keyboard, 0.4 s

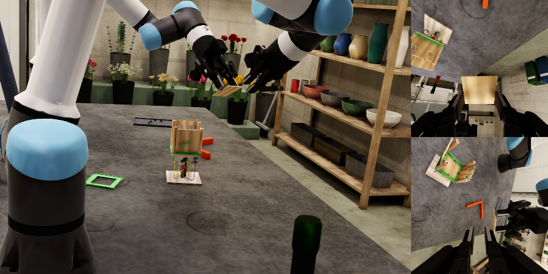R 137 177 1227, -44 67 59, -40 -74 54, 19. L 77 207 1357, 48 64 -60, 72 10 68, 54. Camera 439, 3 26 97, 100 -10 0

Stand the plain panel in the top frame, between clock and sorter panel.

L> d4 r7 s50 k1 e6 l7 x3
